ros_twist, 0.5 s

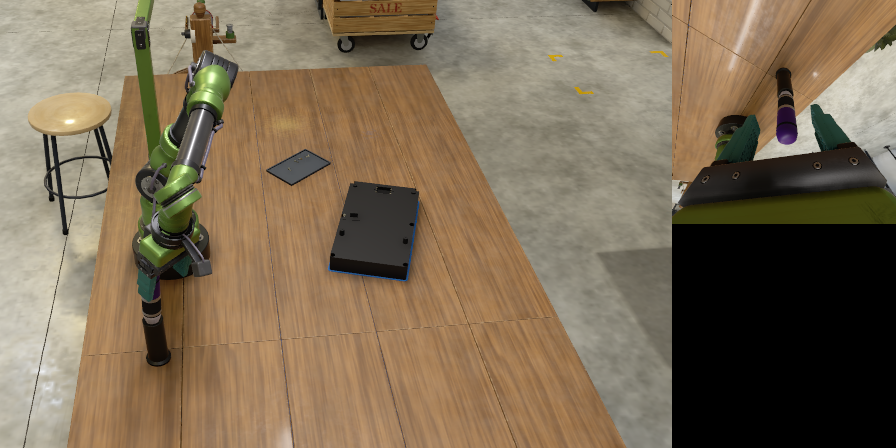R 14 -342 988, -20 21 -96, -70 -71 0, 72. Camera 143 -1389 1902, 13 78 -61, 99 -14 3

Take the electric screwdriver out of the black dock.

twist: {linear: {x: -0.056, y: 0.058, z: -0.107}, angular: {x: 0.00, y: 0.00, z: 0.00}}
gripper: {position: 0.056}
